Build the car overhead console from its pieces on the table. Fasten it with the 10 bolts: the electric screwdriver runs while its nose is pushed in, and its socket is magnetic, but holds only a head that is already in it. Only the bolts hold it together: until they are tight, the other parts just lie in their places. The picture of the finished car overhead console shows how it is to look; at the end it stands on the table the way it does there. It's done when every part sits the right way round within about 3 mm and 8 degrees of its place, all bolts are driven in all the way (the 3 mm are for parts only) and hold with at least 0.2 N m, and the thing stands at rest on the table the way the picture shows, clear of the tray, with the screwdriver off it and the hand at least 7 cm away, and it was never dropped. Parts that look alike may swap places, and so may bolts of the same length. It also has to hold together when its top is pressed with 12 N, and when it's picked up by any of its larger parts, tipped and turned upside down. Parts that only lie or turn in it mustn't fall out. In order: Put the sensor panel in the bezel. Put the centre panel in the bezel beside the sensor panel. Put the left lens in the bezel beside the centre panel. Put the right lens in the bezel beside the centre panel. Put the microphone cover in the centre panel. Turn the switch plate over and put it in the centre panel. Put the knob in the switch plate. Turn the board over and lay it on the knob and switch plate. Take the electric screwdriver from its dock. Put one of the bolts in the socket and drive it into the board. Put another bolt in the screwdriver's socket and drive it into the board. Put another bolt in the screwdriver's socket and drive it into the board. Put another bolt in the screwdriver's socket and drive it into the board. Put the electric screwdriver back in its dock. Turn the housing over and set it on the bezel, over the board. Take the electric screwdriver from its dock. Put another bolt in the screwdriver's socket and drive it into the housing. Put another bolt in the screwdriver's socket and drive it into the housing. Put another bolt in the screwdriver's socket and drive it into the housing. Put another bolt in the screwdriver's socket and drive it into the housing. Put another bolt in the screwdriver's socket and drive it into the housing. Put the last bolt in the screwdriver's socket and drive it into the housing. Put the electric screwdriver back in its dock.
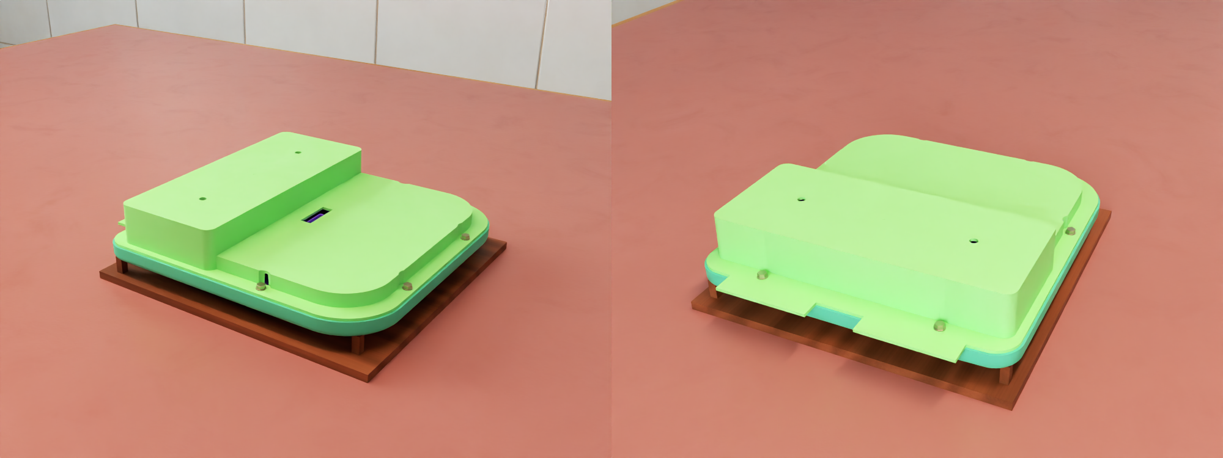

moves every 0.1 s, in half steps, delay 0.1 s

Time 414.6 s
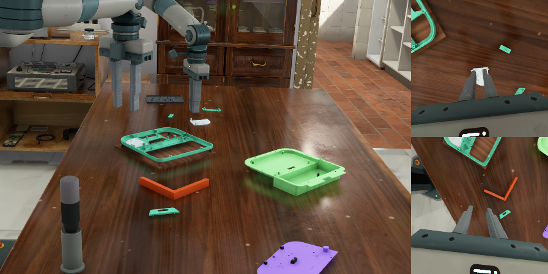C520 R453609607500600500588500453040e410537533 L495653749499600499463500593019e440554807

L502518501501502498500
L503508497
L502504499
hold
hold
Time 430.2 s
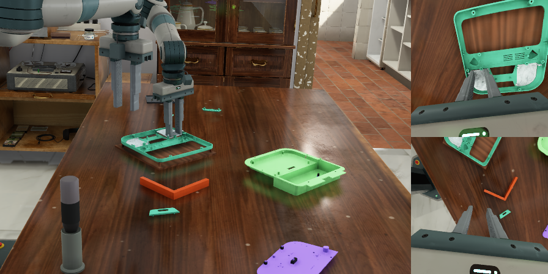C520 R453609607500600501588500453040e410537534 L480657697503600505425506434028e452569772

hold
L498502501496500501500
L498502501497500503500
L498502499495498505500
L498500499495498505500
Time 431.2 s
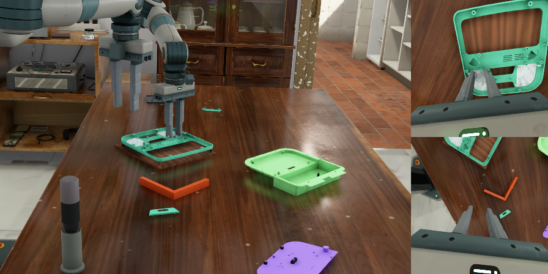C520 R453609607500600501588500453040e410537534 L480658697501600500426500433028e451570774

hold
hold
hold
hold
L499498502
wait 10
L498498501500500500492
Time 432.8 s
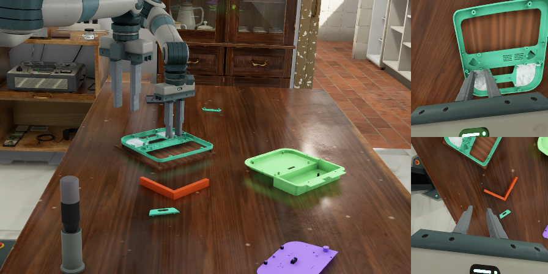C520 R453609607500600501588500453040e410537534 L480659697500600499426499433028e451570775

hold
hold
hold
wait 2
L499494502
L499482502
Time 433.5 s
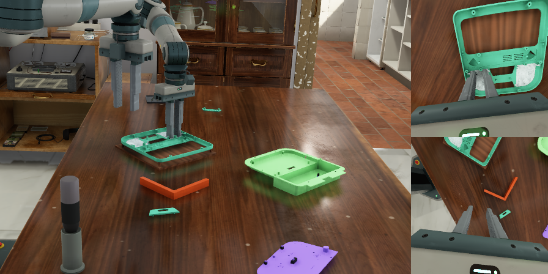C520 R453609607500600501588500453040e410537534 L480659696500600499426499433020e451570775

L499466502
L499456502
L497454503
L497468503
hold
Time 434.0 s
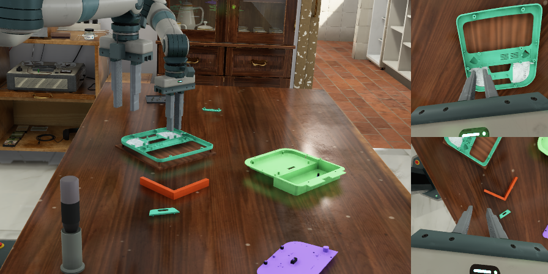C520 R453609607500600501588500453040e410537534 L480652697500600499426499433020e451567776

hold
L499498502
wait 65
L498492501
L498474501e506480500
L501456512500502500504
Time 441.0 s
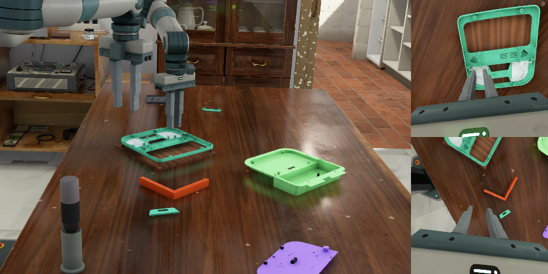C520 R453609607500600501588500453040e410537534 L480650697500600499426499433020e452566776

L510448543500510500500
L520454578500520500500
L526476607500528500500
L533494626500532500500
L535508632500534500500
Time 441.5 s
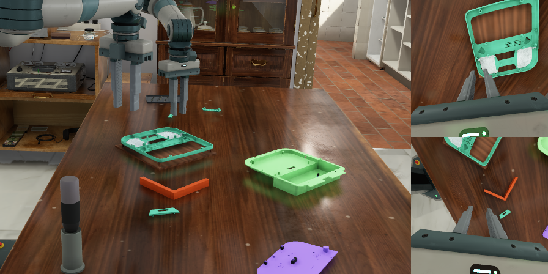C520 R453609607500600501588500453040e410537534 L483642709500600499419499442024e451559785

L539512632500536500500
L542512629500536500500
L546510628500536500500
L544510629502536499500
L542510629502534499500
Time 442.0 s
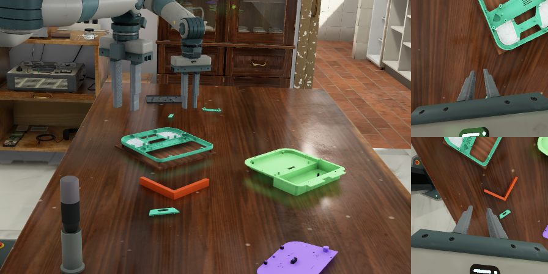C520 R453609607500600501588500453040e410537533 L492645736499600499407499464024e443557802

L542512629502534499500
L544512629500534500500
L548512628500536500500
L551512629500536500500e486494523
L546512628501536498500
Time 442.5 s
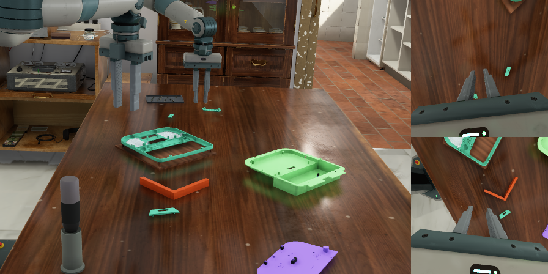C520 R453609607500600500588500453040e410537533 L502648763499600499401499489024e436556811

L544514627501534498500
L542518619501532498500
L537526602502528499500
L523536568502518499500
L512538534
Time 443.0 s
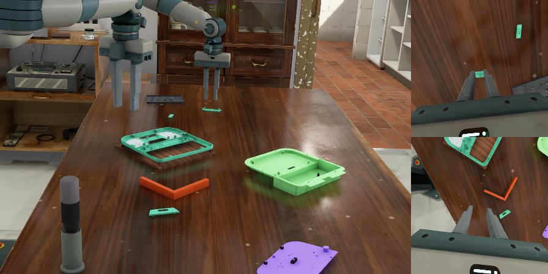C520 R453609607500600500588500453040e410538533 L511652787499600499401499512024e434556814

L503530512
L501516504
hold
L496502501
hold
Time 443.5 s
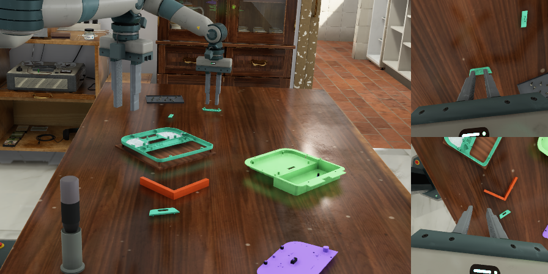C520 R453609607500600500588500453040e410538533 L512657790499600500401499514024e435559813

L498502501
L498500501
hold
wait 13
L498500501
L496510501500502500500
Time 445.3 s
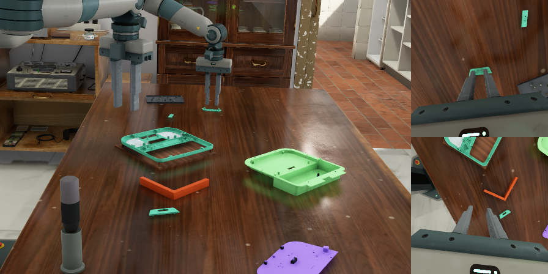C520 R453609607500600500588500453040e410538533 L512658790499600500401500514024e435560813

L496518501
L496524501
L499522502
L499516502
L498510501
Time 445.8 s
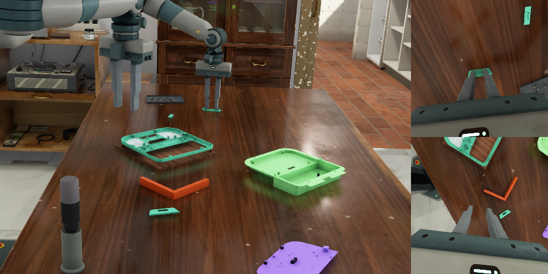C520 R453609607500600500588500453040e410538533 L512662790499600500401499515024e435562812

hold
L498502501502500499511
L498500501
hold
hold
